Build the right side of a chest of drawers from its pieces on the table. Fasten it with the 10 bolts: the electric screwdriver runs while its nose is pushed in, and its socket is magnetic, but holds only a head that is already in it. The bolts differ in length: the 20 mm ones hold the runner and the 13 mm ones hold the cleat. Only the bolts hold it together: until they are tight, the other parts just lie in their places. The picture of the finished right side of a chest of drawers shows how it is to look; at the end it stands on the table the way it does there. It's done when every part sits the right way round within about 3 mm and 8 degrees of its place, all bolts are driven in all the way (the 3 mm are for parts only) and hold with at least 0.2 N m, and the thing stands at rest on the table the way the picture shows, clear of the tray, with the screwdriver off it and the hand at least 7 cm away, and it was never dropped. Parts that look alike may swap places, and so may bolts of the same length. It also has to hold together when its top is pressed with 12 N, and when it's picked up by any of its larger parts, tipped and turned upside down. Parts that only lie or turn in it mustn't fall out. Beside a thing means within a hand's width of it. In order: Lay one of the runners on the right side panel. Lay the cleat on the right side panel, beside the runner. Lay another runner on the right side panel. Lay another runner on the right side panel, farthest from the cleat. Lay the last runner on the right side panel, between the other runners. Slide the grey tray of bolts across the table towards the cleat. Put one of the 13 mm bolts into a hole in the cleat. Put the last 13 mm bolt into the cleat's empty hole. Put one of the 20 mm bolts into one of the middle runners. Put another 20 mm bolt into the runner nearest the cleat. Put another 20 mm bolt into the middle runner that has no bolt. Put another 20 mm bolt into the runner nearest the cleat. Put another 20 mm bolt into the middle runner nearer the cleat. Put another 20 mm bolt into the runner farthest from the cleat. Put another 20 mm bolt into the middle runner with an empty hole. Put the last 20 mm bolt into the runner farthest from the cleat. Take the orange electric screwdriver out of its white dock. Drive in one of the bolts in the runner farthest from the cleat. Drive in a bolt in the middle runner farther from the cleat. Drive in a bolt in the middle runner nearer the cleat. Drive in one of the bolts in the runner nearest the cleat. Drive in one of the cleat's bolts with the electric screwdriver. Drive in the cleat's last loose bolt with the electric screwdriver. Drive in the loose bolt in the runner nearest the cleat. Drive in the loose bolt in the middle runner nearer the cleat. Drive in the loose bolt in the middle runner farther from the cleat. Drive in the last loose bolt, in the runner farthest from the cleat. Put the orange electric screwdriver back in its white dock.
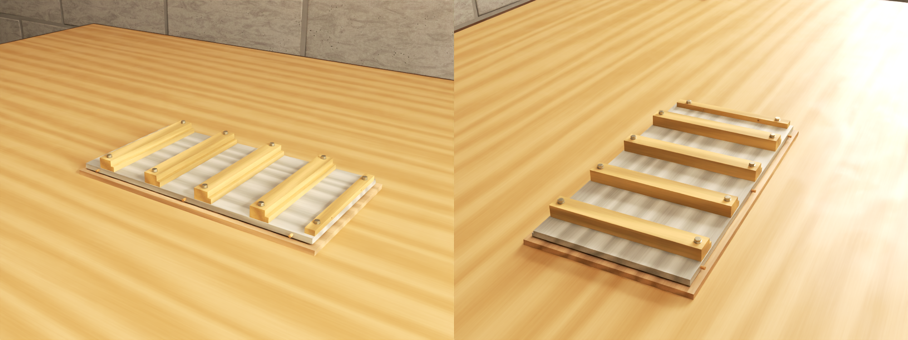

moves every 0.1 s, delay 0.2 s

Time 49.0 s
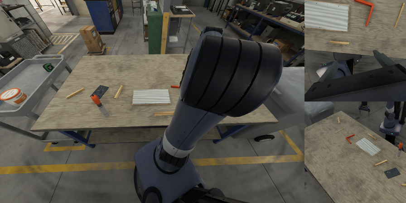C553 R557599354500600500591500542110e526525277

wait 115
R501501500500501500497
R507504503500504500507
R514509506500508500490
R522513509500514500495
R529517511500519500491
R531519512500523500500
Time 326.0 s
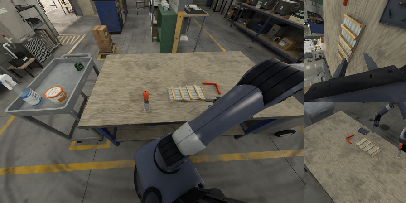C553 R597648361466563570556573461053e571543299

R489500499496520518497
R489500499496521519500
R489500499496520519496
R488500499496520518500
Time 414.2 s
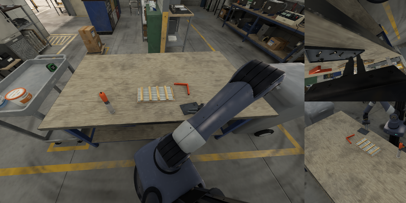C553 R567667351435564541446500416011e575553307

R494506503
R497505501
R499504500
hold
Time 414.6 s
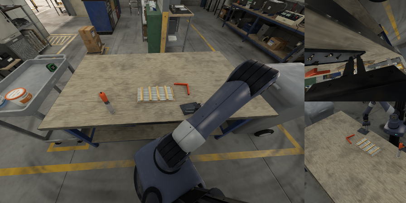C553 R564670353435564541446500416011e575554310

R500501500500499500489
hold
hold
R499500500
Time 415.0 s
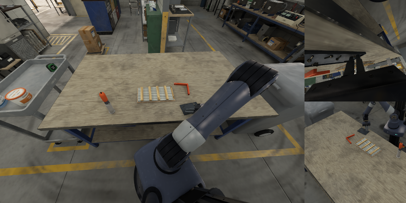C553 R564670353435564541447500415007e575555311

hold
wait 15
R499495500
R499487500
R495483505496497500500
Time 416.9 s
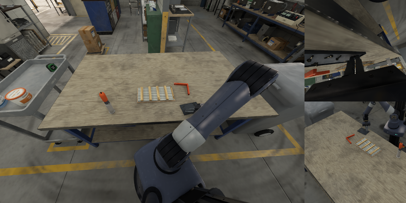C553 R564670353435564540447500415006e575555311

R489485512488491500500
R485488516482487499500
R484490517479486497500
R484491516479487494500
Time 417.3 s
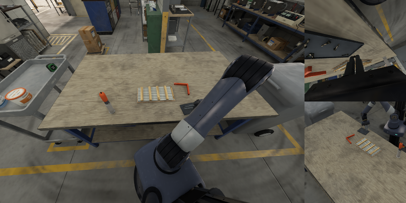C553 R561664357432568527455489412006e569551312

R485492517479487491500
R485492517480488488500
R484493515482489485500
R484494513484490482500
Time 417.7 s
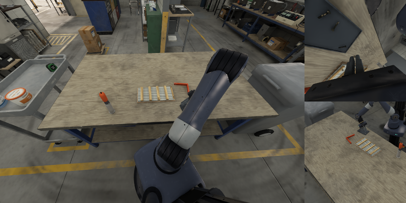C553 R555660364438578490470465411006e559551323

R484495512485491480500
R483495512488492478500
R483495512491493477500
R483495511494493476500
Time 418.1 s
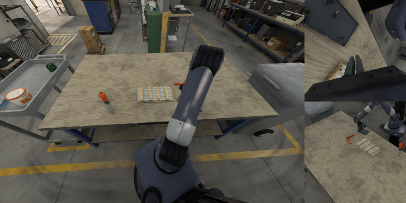C553 R548658370465586462470451418006e546552332

R483496512497494474500
R484497511501495474500
R483497512504495474500
R482496512507495475500
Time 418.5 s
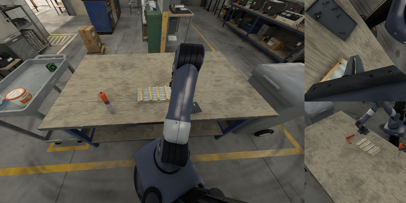C553 R541656375502589454461458418006e531552336

R481496512509496476500
R483500511510497480500
R485505511510497484500
R489509507507498490500
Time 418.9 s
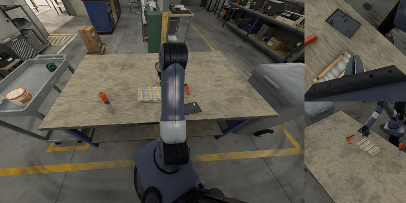C553 R535657381538585465457483411006e520554336

R496513502
R501510500
R501505499
hold
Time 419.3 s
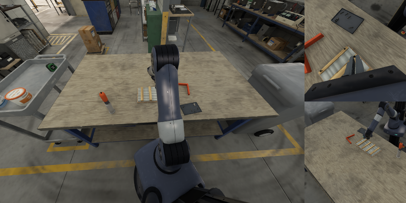C553 R532662384549582473458495410006e513556338

hold
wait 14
R500501498501500499500
R500502497502500499500
R500503498
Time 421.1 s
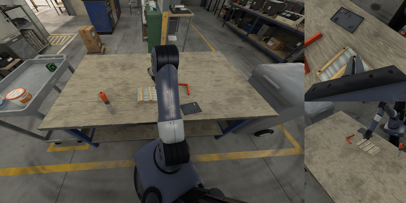C553 R532662384549583473457495410006e513556338

R500503499
R500502499
R500501499
R501501499
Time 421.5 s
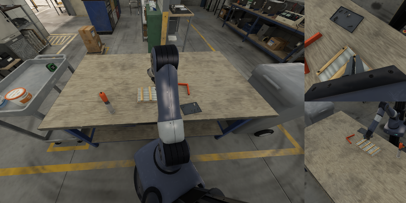C553 R532664383550583474457497410006e513556338

R501501500
hold
R500500499
R500501499
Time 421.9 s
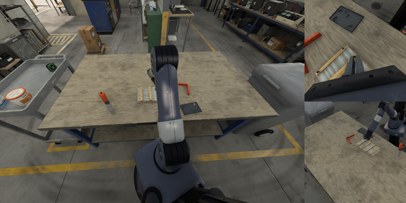C553 R532664383550583474457497410006e513557339

hold
hold
R500500500
R500501500
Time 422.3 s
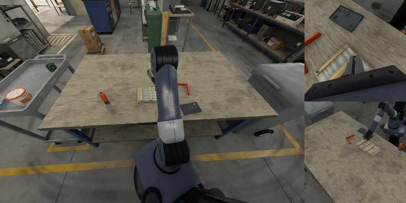C553 R532665383550583474457497410006e513557339

hold
R501500499
hold
hold
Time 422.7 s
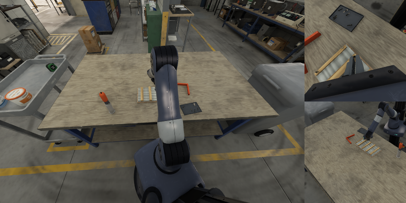C553 R531665383550583474457497410006e513557339

hold
hold
hold
hold
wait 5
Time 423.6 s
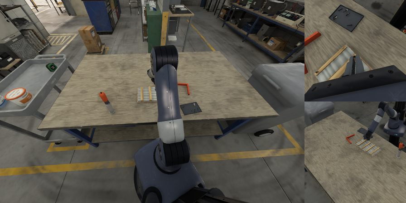C553 R532665383550583474457497410006e513557339

hold
hold
hold
hold
hold
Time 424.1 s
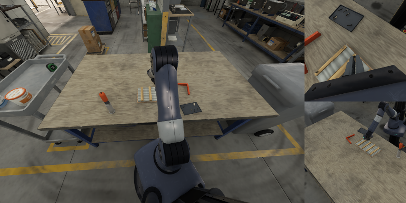C553 R532665383550583474457497410006e513557339

hold
hold
hold
hold
hold
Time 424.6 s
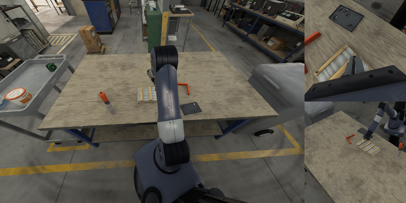C553 R532665383550583474457497410006e513557339

hold
hold
hold
hold
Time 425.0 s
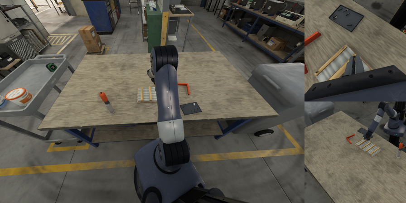C553 R532665383550583474457497410006e513557339

hold
hold
hold
hold
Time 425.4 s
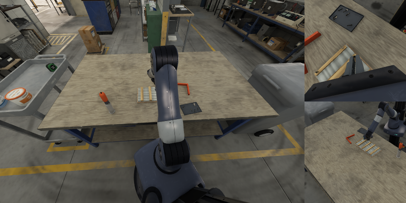C553 R532665383550583474457497410006e513557339

hold
hold
hold
hold
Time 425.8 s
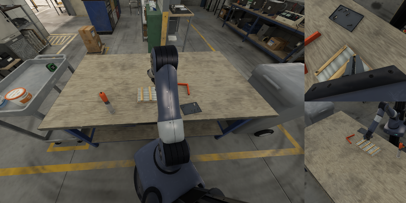C553 R532665383550583474457497410006e513557339

hold
hold
hold
hold
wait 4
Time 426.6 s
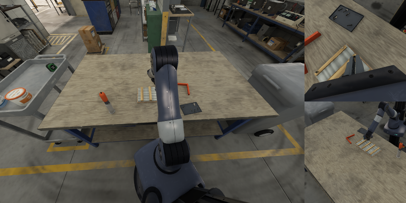C553 R532665383550583474457497410006e513557339

hold
hold
hold
hold
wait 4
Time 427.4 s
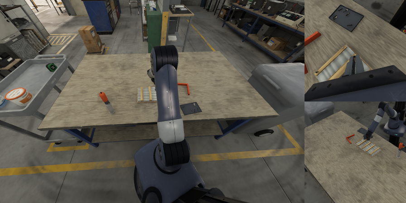C553 R532665383550583474457497410006e513557339

hold
hold
hold
hold
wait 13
